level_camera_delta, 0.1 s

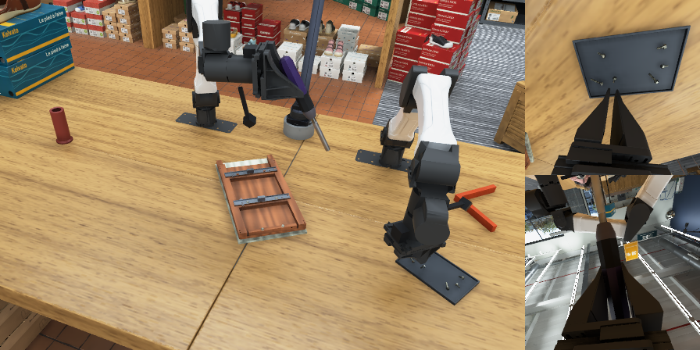R 90 399 849, 98 -7 -19, 19 1 98, 27. L 365 687 659, 0 100 0, 35 0 -94, 9. Camera 725, 2 59 81, 100 -3 0

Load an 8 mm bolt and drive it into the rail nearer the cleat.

R501508499503500500490 L501507500500500499500
